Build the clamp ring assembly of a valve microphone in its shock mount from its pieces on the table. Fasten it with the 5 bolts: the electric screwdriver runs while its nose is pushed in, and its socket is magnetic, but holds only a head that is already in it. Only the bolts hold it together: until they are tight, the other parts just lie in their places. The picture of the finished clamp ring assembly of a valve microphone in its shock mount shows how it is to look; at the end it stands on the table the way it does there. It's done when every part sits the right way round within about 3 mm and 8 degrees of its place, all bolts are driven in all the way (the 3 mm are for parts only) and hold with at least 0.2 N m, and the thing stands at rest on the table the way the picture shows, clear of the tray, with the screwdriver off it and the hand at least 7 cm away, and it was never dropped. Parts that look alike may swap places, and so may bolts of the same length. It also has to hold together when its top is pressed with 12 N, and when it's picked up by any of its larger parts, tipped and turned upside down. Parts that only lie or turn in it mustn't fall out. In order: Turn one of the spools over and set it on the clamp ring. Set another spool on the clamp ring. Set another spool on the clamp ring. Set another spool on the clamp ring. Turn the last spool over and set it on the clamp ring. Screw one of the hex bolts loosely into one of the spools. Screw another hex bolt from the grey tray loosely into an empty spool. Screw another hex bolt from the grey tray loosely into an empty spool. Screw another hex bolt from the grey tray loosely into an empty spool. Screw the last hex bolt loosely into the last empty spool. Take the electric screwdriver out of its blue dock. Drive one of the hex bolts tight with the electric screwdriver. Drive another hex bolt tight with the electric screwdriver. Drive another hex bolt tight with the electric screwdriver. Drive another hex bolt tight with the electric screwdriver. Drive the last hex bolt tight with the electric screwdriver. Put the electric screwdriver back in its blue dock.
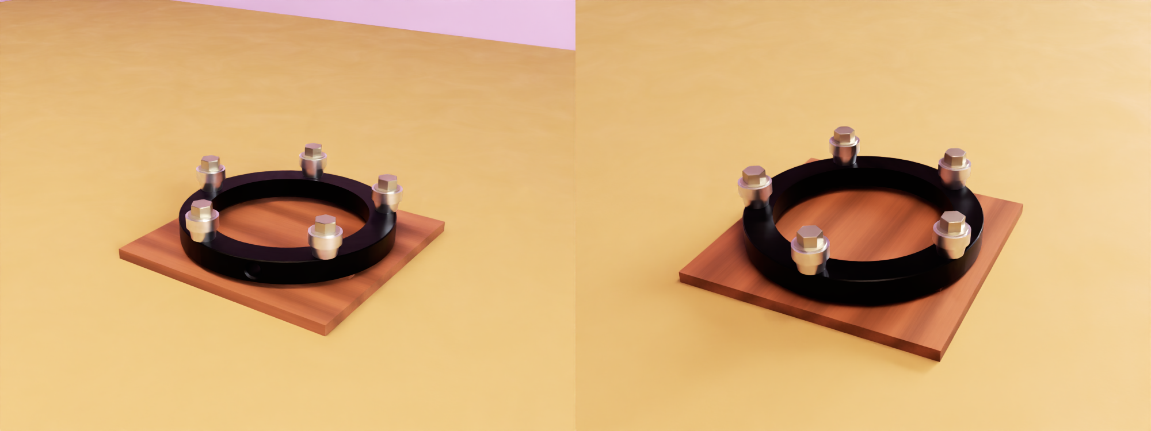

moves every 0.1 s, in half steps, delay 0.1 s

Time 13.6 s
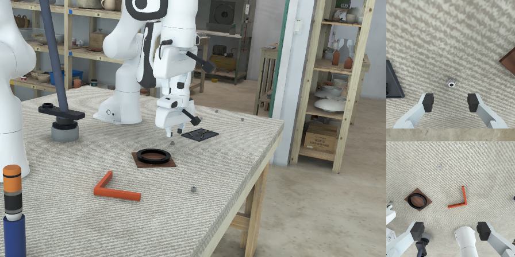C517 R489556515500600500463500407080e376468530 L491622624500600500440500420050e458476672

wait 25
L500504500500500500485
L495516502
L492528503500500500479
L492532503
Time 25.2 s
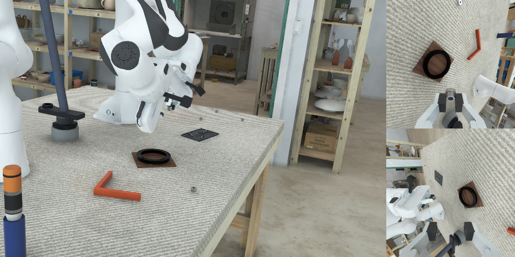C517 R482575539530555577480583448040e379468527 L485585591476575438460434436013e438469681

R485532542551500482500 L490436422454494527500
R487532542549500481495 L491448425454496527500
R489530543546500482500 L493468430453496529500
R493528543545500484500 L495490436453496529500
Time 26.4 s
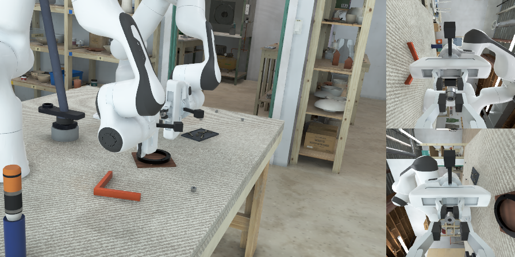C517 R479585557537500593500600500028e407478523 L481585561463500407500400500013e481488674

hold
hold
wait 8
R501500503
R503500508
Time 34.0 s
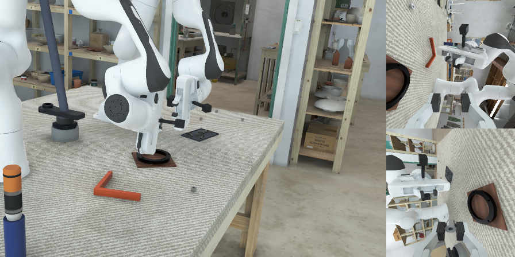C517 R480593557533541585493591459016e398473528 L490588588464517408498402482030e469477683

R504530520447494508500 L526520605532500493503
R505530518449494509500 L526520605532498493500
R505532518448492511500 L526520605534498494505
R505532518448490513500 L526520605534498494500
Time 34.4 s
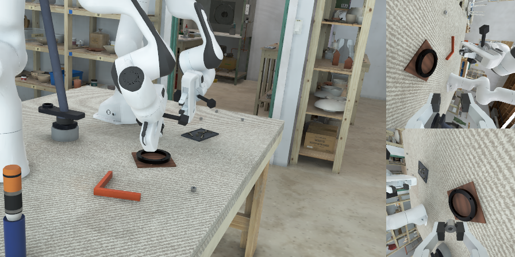C517 R480599561525572565490569428016e396473534 L495592610467539414494408460033e456471687

R505532518448490513500 L526520605532498493500
R504534520450490512500 L525520607532498493500
R504536520452490513500e524516542 L525520607532498493504
R504538520452490513500 L526520605532496493500
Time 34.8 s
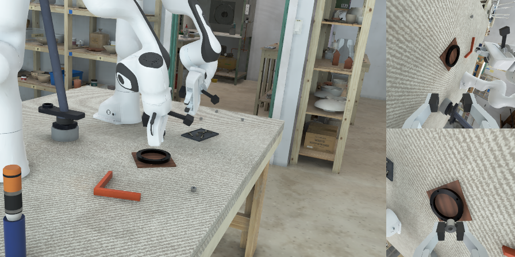C517 R481606564513593536491537408016e400475540 L500596633471559425491420440035e448469689

R503542517455488512500 L526520605534496494500
R503552512464490510500 L526518605535496492500
R501556507474494508500 L526516605533496491503
R500550504 L528518606533496491500
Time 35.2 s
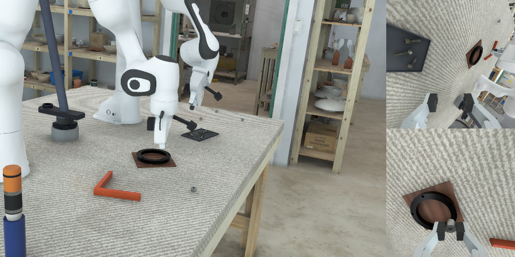C517 R482615567502600506496506400016e406480550 L505600655477576440490437423039e443468691

R499536502 L528518606533496491500
R500520500500500500500 L528518606533494491500
L528518606533494491504
R500500500 L527518608531494490500
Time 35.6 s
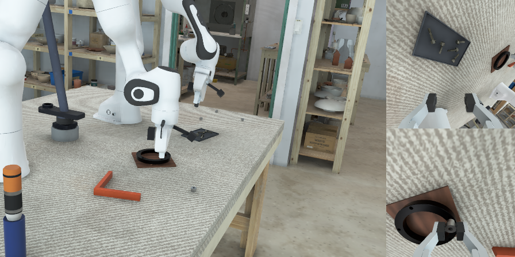C517 R482623568500600500497500400016e411485555 L511603677484589458489456411042e443468693

L527518608532494488500
L527516608532494488500
L527518603532494488503
L528522601531494490500
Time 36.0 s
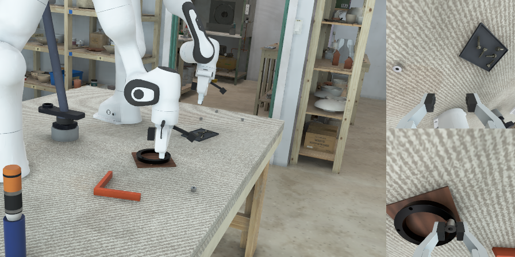C517 R482623568500600500497500400016e411485555 L516607700492597478491477403046e447468696

L523530592527494490500
L519544573522496490500
L513556548514498493500e565526559
L506554520
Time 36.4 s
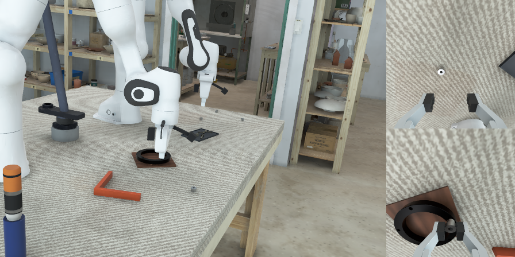C517 R482623568500600500497500400016e411485555 L521613719498600497494497400049e456471704

L504540506502500496504
L500522500
L500508500
L503500499501500498497
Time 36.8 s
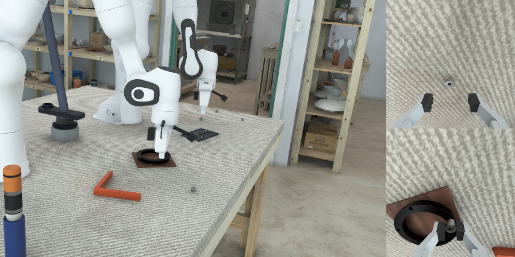C517 R482623568500600500497500400016e411485555 L521622722500600500495500400053e465475712

hold
hold
hold
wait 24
L497504501500500500486
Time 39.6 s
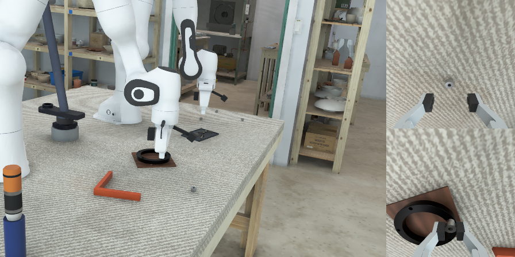C517 R482623568500600500497500400016e411485555 L522622722500600500495500400050e465475711

L495518502
L490532502499500502478
L490538502
L495532502
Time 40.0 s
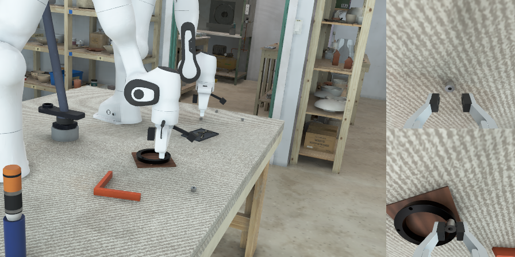C517 R482623568500600500497500400016e411485555 L520626722499600500495500400028e469477713

L499524502
L499516502
L498510499
L500504500
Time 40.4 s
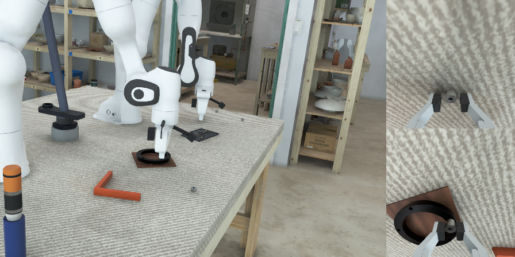C517 R482623568500600500497500400016e411485555 L520631722499600500495500400028e475481715

hold
hold
L500502500500500500485
hold
hold
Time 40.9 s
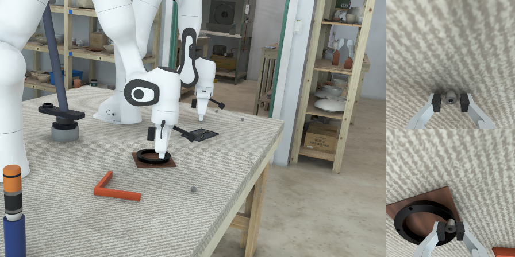C517 R482623568500600500497500400016e411485555 L520631722500600500494500400027e475481715

hold
hold
L500498500501500498496
hold
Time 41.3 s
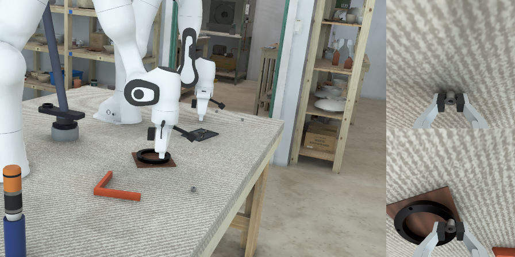C517 R482623568500600500497500400016e411485555 L520631722500600500494500400016e476481715

L500500500500500500500
hold
hold
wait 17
R499504502
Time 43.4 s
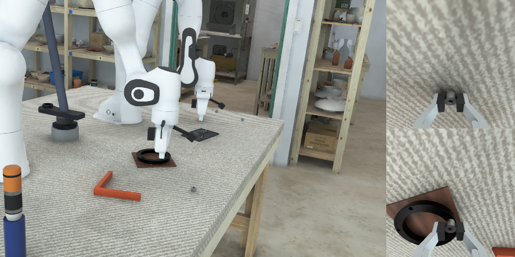C517 R482623568500600500497500400016e411485555 L520631722500600500494500400016e476481715

R500510504
R501512503
R502510501
R500506500
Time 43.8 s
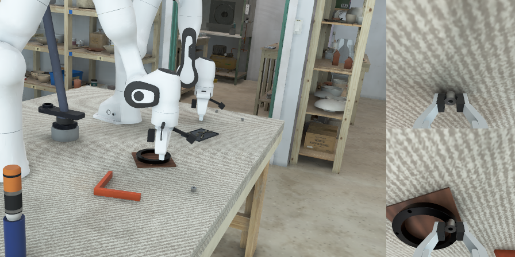C517 R482625568500600500497500400016e412486556 L520631722500600500494500400016e476481715

hold
hold
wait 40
R500502500500500500515 L500494500
R500502500500500500511 L498478499
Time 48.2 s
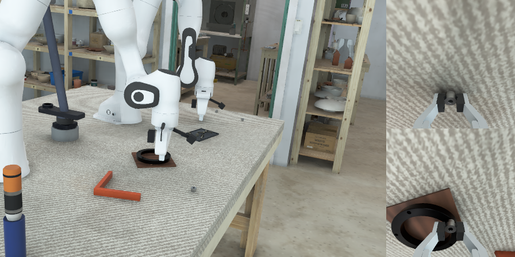C517 R482625568500600500497500400016e412486556 L520631722500600500494500400016e476481715

R500496500 L499458493
R500478500 L500442480500502500500
R504458495 L502444459500506500500
R511444485500502500500 L500462429500510500500
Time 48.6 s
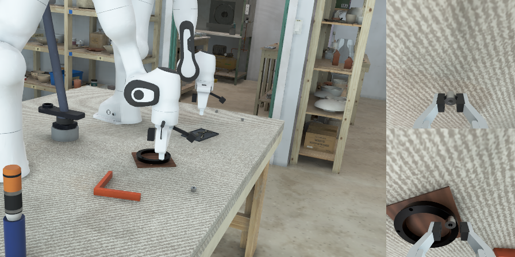C517 R482622568500600500497500400027e411485555 L520622719501600500494500400016e467476712

R521446464499504502506 L498480406499512502500
R538462438500506500500e494490480 L499486398499512502500
R550482417500510500511 L500486396500512500500
R555494411501510503500 L499488394500514500500
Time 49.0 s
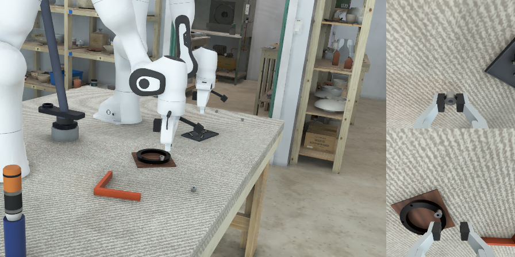C517 R488613559501600500493500400036e407480550 L520617700500600500486500401016e460472703

R558492410500510500505 L499488394500514500500
R558492410500512500500 L500490396497514501500
R555494411500512500505 L502490397497514501500
R554498413500510500500 L501490394499514502500
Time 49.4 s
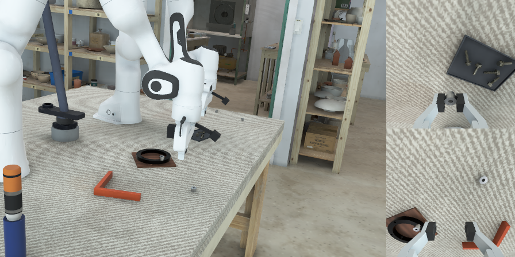C517 R501612540500600500485500401048e413483546 L519614678500600500476500403016e458471696

R549508424498508499500 L501488394500514500500
R539530441498508499500 L501488394498514499500
R525546461 L500488396498514499500
R511548481501502498500 L501488394498514499500
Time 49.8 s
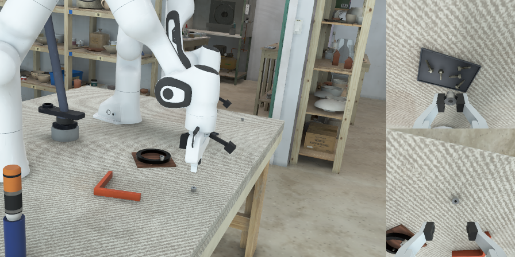C517 R510615525499600500479500402048e421489542 L519612656500600500467500406016e458471691

R504536497501500498505 L500488396497514501500
R499520502 L500488396497512501500e526512488
L497488397500512500500
R500500500500500500497 L496488396500514500500
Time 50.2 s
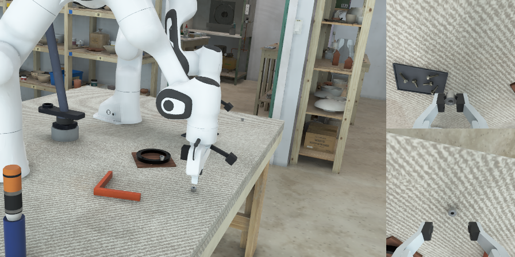C517 R511622524500600500479500402053e426494542 L519609634500600500458500409016e462473687

L489490396497516501500
L477492399497516501500
L464494403498516499500
L449498412500516500500
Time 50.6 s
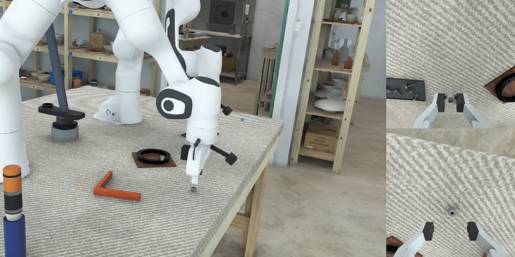C517 R511622524500600500479500402050e426494542 L516607612499600500448500414016e467476682

L433504427500516500500
L418510444498516499500
L405514462498516499500
L400516477500514500500
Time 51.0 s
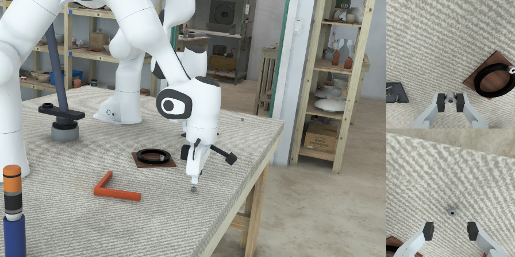C517 R511622524500600500479500402050e426494542 L501608598500600500439500421016e468478676

L401518485500512500500e486498487
L408524488499512502500
L423532490499510502500
L446544492499508502500
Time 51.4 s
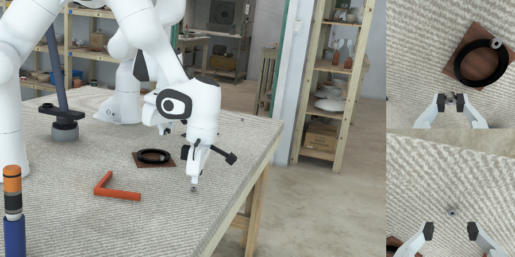C517 R511622524500600500479500402050e426494542 L480613594500600500432500427016e465478672

L469552496
L487548499
L497534501
L502516501
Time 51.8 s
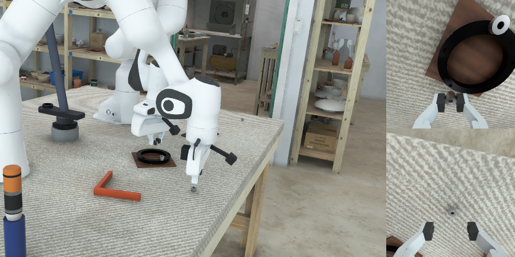C517 R511622524500600500479500402050e426494542 L474623594499600500430500429016e469483665

hold
hold
L500500500
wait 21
R497508501500500500485
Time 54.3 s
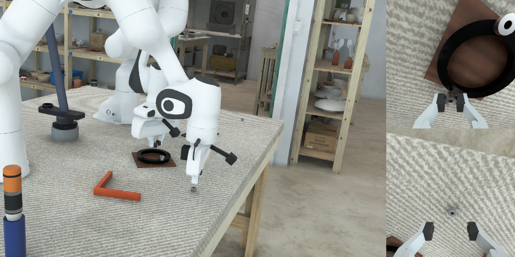C517 R511622524500600500479500402050e426494542 L475624594500600500430499429016e470484664

R494524499
R490536498500500500479
R493536497e516520508
R496530498
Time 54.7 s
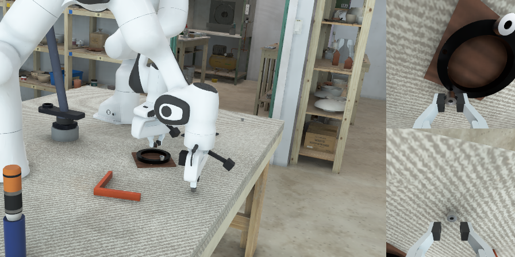C517 R509627524500600500479500402028e427495542 L475624594500600500430499429016e470484664

R498524499
R501514498
hold
R499502502
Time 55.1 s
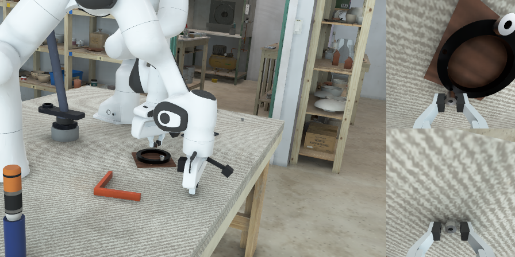C517 R509631523500600500479500402028e430499543 L475624594500600500430499429016e470484664

R498502499500500500485
hold
R500500500
hold
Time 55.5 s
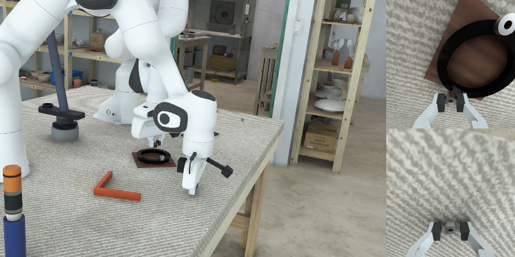C517 R509631523500600500479500402028e430499543 L475624594500600500430499429016e470484664

hold
hold
hold
R500500500
hold
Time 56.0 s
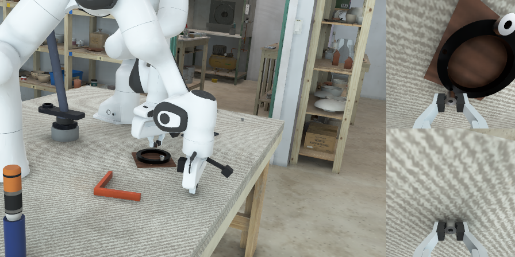C517 R509631524500600500479500402016e430499543 L475624594500600500430499429016e470484664

R500500500500500500496
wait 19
L500502500
L498508499
L498512499
L498510499
L501506498
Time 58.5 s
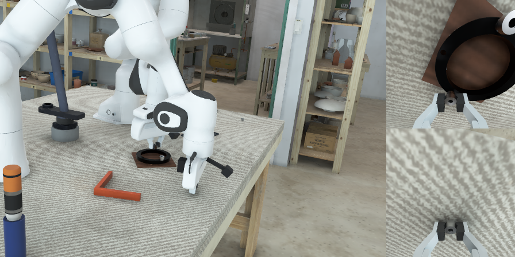C517 R509631524500600500479500402016e430499543 L474626594499600500430499429016e470485663

hold
L500502500
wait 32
R500490500 L500502500500500500514
R500474500 L500502500500500500511
R495454506 L500492500
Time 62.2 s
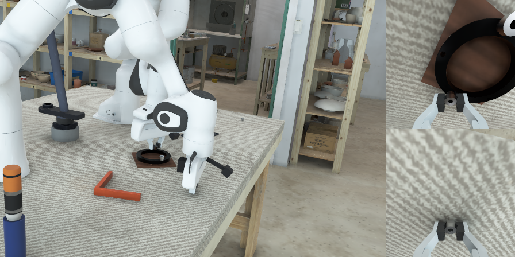C517 R509631523500600500479500402016e430498543 L474626593500600500430499429016e471486662

R484442519500498500500 L500476500
R467446538498496499500 L505456504
R444466558499492502500 L514444518500498500500
R431484572499490502500 L529450538500494500500
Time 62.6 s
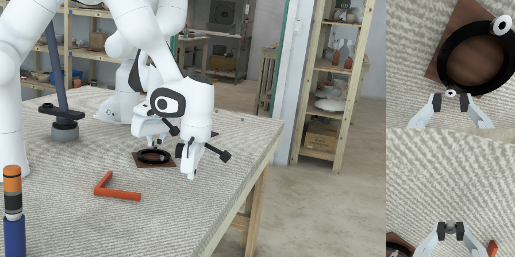C517 R506620527501600500481500402016e422490544 L475621594500600499430499429027e468483666

R428488574500490500500 L545472563502490501500
R427488576500490500500 L557490582502488501503
R427488576502490501500 L561496586500488500500
R427488576501490503500 L561498586500488500505
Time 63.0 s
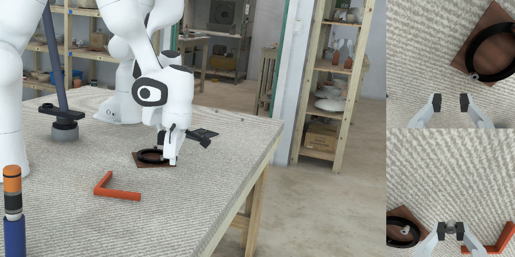C517 R490617543501600500488500401016e411482546 L483614605500600499434499425027e462476675

R427490576499490502500 L559498585502486501500
R431492576499490502500 L558498584503486499500
R434498571502490501500 L558498583501488498500
R444512558502492501500 L560498583501488498500
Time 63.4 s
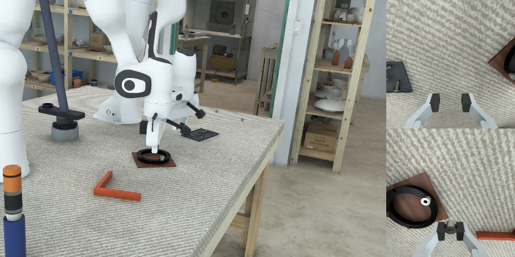C517 R475615559500600499495499400016e402477548 L496614624499600499441499419032e459473682

R460532543500494500500 L563496583502486501500
R477544525499496502500 L562496584502486501504
R490544511 L562496584501486498500
R499530502e522518519 L561496586501486498505
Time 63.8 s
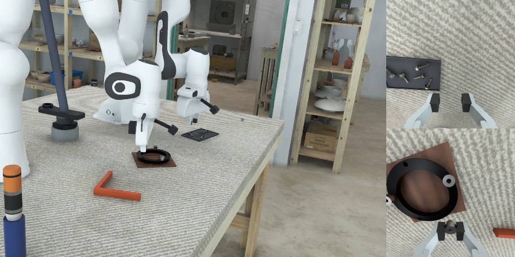C517 R466620568500600499499499400016e402478552 L509613641499600499449499414032e458472687

R500514500 L560496583503488499500
L560496583502488501500
L559496585500486500500
L560496588501486498503
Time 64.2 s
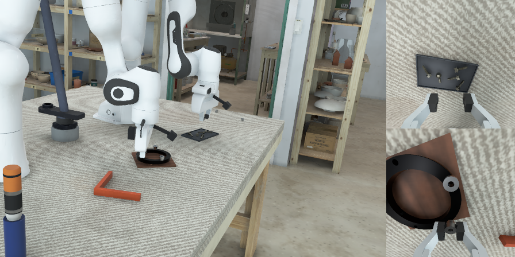C517 R466624569500600500499500400016e404481555 L521613659499600500457499410037e460472692

L559496585501488498500e519506535
L559496585502488501500
L560496583500486500500
L560498583501486498503
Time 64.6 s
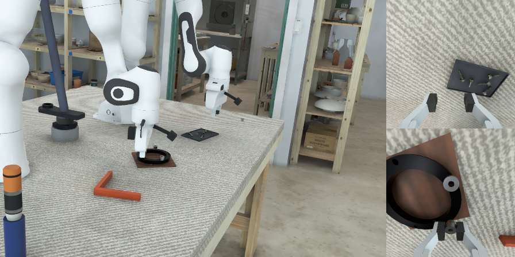C517 R466624569500600500499500400016e404481555 L534612677500600500465499406040e464474699

L559498585501486498500
L559498585500488500500
L562496584500488500500
L562496584501488498503
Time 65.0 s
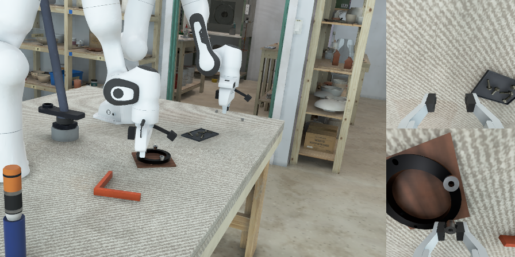C517 R466624569500600499500499400016e404481555 L547612696500600499474499403043e470476706

L559496585503486499500
L559496585502486501500
L562496584500488500500
L558500583501488498503e528528540
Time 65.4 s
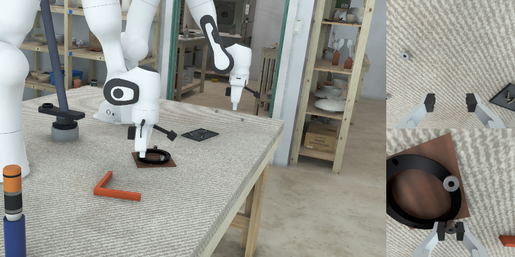C517 R466624569500600499500499400016e404481555 L560611714499600500484500401046e475481712

L556504579501488498500
L547518569501490498500
L536538550501492498500
L521550530
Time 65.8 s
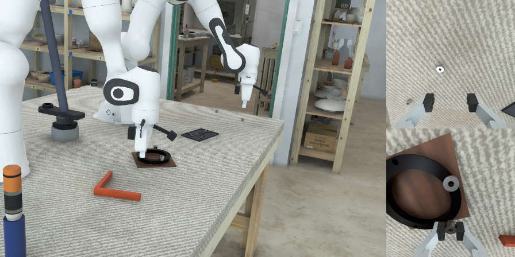C517 R466624569500600499499499400016e404481554 L571612730500600500492500400049e482487720

L510546511
L502530501
L499514497
L501502498
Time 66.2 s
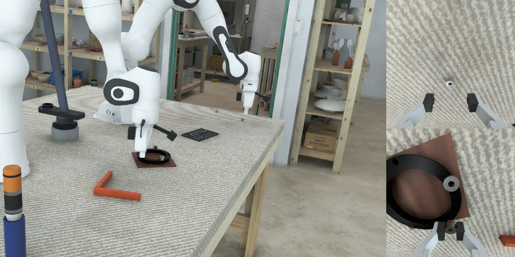C517 R466624569500600499500499400016e404481555 L574621734500600500494500400049e487493723

hold
hold
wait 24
L497506501500498500486
L495520502
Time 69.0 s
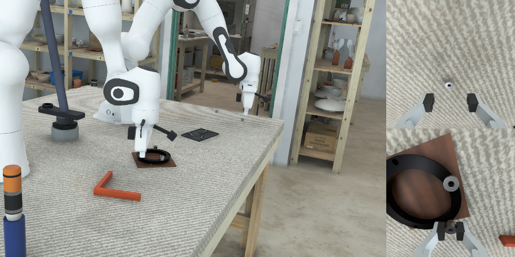C517 R466624569500600499500499400016e404481555 L574622734500600500494500400049e488494723

L490534502500500500484
L490538502
L492532503
L497524501
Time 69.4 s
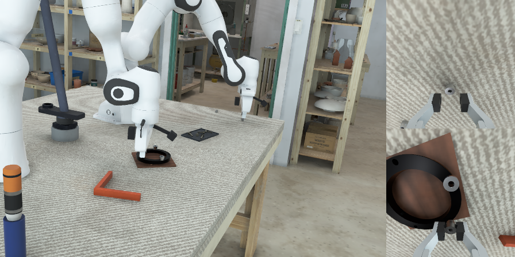C517 R466624569500600499500499400016e404481555 L573627735500600500494500400028e490496724

L499516502
L502508501
hold
hold
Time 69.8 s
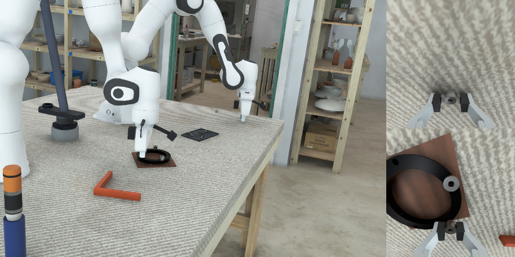C517 R466624569500600499500499400016e404481555 L572631735500600500494500400028e491498724

L500500500500500500485
hold
hold
hold
hold
